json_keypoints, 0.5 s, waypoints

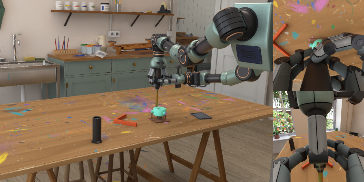R 655 86 218, 28 96 0, 96 -28 0, 29, tips 0 -23 145, 12 23 147, -12 23 146. L 658 89 197, 1 -1 -100, -28 -96 0, 21, tips 0 19 145, 12 -19 146, -12 -19 146. Base. Camera -790 1260 553, 80 -57 -21, -58 -82 3
{"right": {"points": [622.2, -29.7, 217.7, 632.1, 92.4, 218.0, 678.8, 78.9, 217.8], "thumb": [0.0, -22.6, 145.2], "index": [11.5, 23.2, 146.5], "middle": [-11.5, 23.2, 146.2]}, "left": {"points": [657.0, 89.5, 317.3, 652.3, 68.8, 197.4, 663.9, 108.5, 197.2], "thumb": [0.0, 19.3, 145.0], "index": [11.5, -19.1, 146.3], "middle": [-11.5, -19.1, 146.2]}, "base": [0.0, 0.0, 0.000]}

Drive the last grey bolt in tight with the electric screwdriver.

{"right": {"points": [622.5, -30.3, 218.9, 639.7, 89.7, 217.6, 672.5, 80.1, 217.9], "thumb": [0.0, -9.5, 140.4], "index": [11.5, 14.8, 144.4], "middle": [-11.5, 12.3, 142.5]}, "left": {"points": [656.8, 90.4, 313.8, 653.5, 76.1, 194.0, 661.1, 102.1, 193.7], "thumb": [0.0, 6.8, 140.1], "index": [11.5, -9.2, 142.5], "middle": [-11.5, -10.3, 143.3]}, "base": [0.1, 0.0, 0.000]}
